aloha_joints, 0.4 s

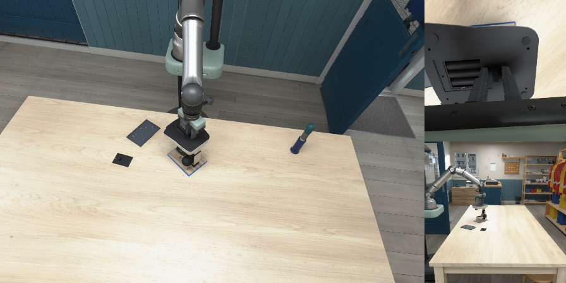R joints -13 40 -5 84 4 57 48, 622 98 977, -1 0 -100, 66 75 0, 20. Torso joints 548. Base. Camera 1219 150 1788, -57 4 -82, -7 99 9
[-0.219, 0.690, -0.082, 1.469, 0.069, 0.990, 0.845, 0.18, 0.548, 0.000, 0.000, 0.000]

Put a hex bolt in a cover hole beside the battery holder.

[-0.223, 0.668, -0.089, 1.457, 0.071, 1.024, 0.864, 0.18, 0.548, 0.000, 0.000, 0.000]
